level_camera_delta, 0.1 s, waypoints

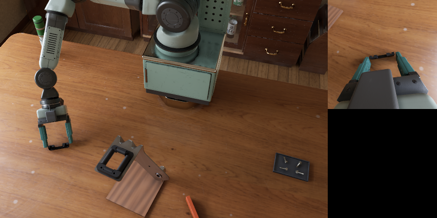R -364 983 674, 15 73 -67, -98 0 -21, 75. Camera 1002, 1 77 64, 100 -1 0

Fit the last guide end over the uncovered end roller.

R501500499501501500460
